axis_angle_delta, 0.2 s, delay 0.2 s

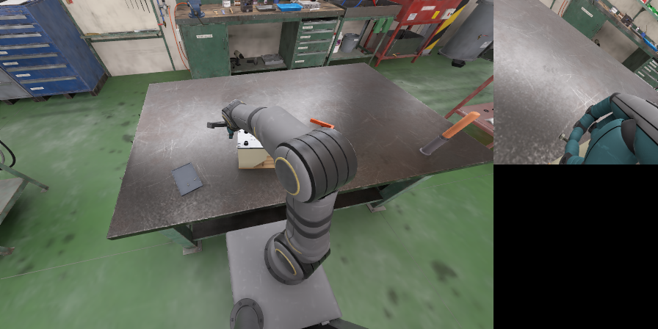R 522 109 905, 1 13 -99, 97 -24 -2, 0, tips 15 34 90, 17 45 91, 5 38 52. Base. Camera 12 145 1390, 58 -12 -80, -20 -98 0

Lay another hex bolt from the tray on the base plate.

position: 2.5 -4.0 0.8; rotation: 0.35 -0.37 0.86 3.5; thumb: 0.1 0.6 -0.3; index: 0.0 -0.4 -0.3; middle: 0.0 0.0 0.0
